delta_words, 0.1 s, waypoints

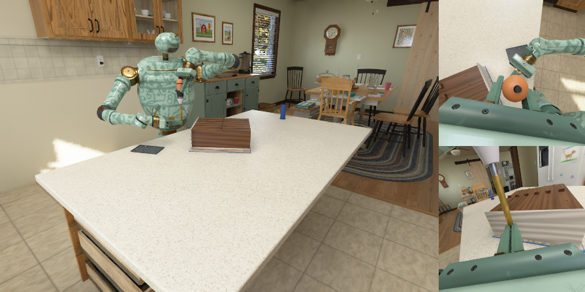R -222 363 1352, 92 14 36, 36 0 -93, 2. L -216 182 1355, -34 85 -40, -75 1 66, 35. Base. Camera 1240, 0 35 94, 100 0 0

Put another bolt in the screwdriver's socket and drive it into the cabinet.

R left 1 down 1 near 1 tipaway 0 open 2 L away 1 tipaway 0 close 35 B500500500
